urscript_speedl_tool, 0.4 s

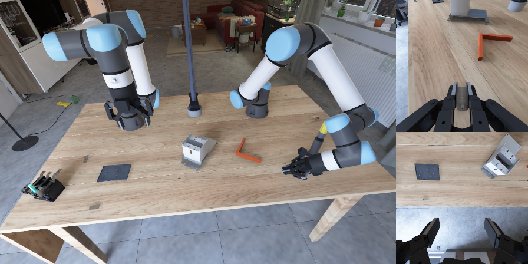R -240 386 513, 1 100 -1, 100 0 9, 81. L 365 701 536, -72 64 26, 34 0 94, 16. Camera 760, -4 65 76, 100 6 0

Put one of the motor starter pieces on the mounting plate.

speedl(in_tool([0.012, 0.061, 0.042, -0.37, -0.04, -0.61]), a=5) # right
rq_move(151) # right
speedl(in_tool([0.084, -0.022, 0.042, 0.07, -0.04, 0.70]), a=5) # left
rq_move(254) # left
